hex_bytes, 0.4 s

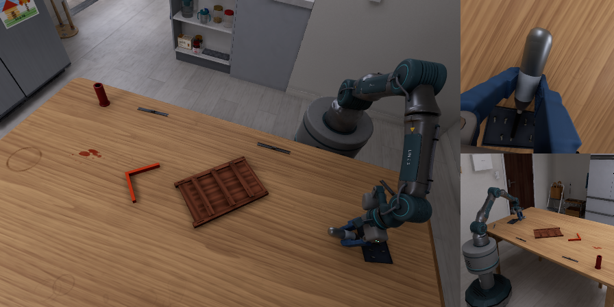R 469 838 336, -29 95 9, 8 -7 99, 29. Base. Camera 887, 7 79 61, 100 -9 0

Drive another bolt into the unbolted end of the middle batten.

77380584581F7D6807FFF800800800
